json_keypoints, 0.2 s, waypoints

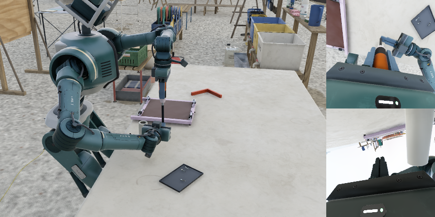R 386 -122 99, 9 99 -14, -100 9 0, 1. L 385 -112 239, 0 0 -100, 1 -100 0, 30. Base. Camera 586 -1358 738, -14 90 -41, 99 16 1
{"right": {"points": [374.7, -240.0, 115.5, 396.0, -122.7, 98.9, 375.1, -120.7, 98.9]}, "left": {"points": [385.6, -112.1, 359.5, 385.5, -136.8, 239.4, 385.0, -86.7, 239.6]}, "base": [0.0, 0.0, 0.000]}

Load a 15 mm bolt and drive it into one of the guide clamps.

{"right": {"points": [374.7, -240.1, 115.3, 399.0, -123.0, 98.7, 372.1, -120.5, 98.8]}, "left": {"points": [385.2, -112.3, 361.4, 385.3, -121.8, 241.4, 385.1, -101.8, 241.5]}}
